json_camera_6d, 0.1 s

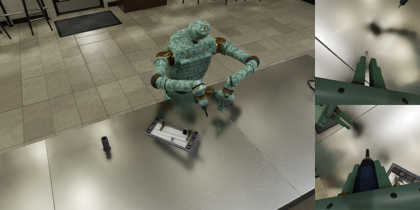R 288 6 1444, 32 51 79, 21 78 -59, 30. L 433 26 1615, -26 87 42, -82 -43 38, 9. Base. Camera 1192, -2 -73 -68
{"right": {"position": [0.288, 0.006, 1.444], "rotation": [0.921, -0.362, -0.143, 0.214, 0.778, -0.590], "gripper": 0.030}, "left": {"position": [0.433, 0.026, 1.615], "rotation": [-0.512, 0.244, -0.824, -0.819, -0.428, 0.382], "gripper": 0.009}, "base": [0.000, 0.000, 0.000]}

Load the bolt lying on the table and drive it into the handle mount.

{"right": {"position": [0.246, 0.021, 1.417], "rotation": [0.954, -0.294, -0.055, 0.190, 0.738, -0.648], "gripper": 0.000}, "left": {"position": [0.428, 0.031, 1.618], "rotation": [-0.407, 0.501, -0.764, -0.909, -0.303, 0.286], "gripper": 0.010}, "base": [0.000, 0.000, 0.000]}
